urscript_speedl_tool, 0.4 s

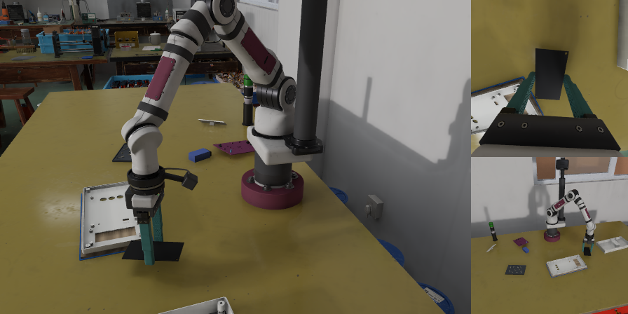R -164 496 660, 1 100 0, -8 0 -100, 58. Camera 1303, 0 41 91, 100 0 0

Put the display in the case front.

speedl(in_tool([-0.157, -0.130, -0.045, 0.09, 0.02, -0.57]), a=5)
rq_move(102)
